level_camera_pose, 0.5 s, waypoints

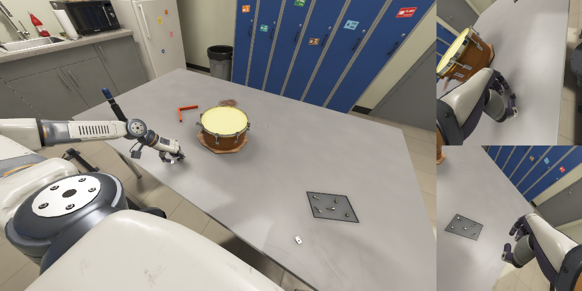R 511 289 95, 2 100 0, 30 -1 95, 11, tips 17 29 107, 17 66 108, 7 43 74, -10 40 66, -21 39 60. L -203 548 402, 0 100 0, -99 0 -16, 14, tips 18 -27 107, 18 -67 108, 6 -44 74, -10 -40 66, -21 -39 59. Base. Head 32 48. Camera 553, 0 74 67, 100 0 0
R628572274502600500530499595011t500500500i500500500m500500500r500500500l500500500 L449637350500600500401500484014t500500500i500500500m500500500r500500500l500500500 B500500500 E500500

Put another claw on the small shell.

L447636350500600499401500484014l499500499
